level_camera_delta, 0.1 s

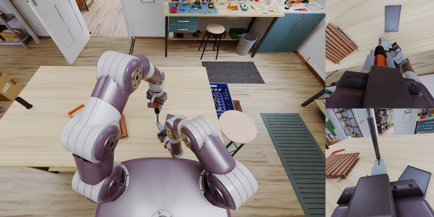R -28 834 426, -49 12 87, 87 0 49, 2. L -31 645 439, -1 100 -1, 89 0 -46, 31. Base. Camera 1714, 0 83 55, 100 0 0

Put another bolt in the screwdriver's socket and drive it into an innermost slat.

R500501500500500500498 L500498500500500500469 B500500500
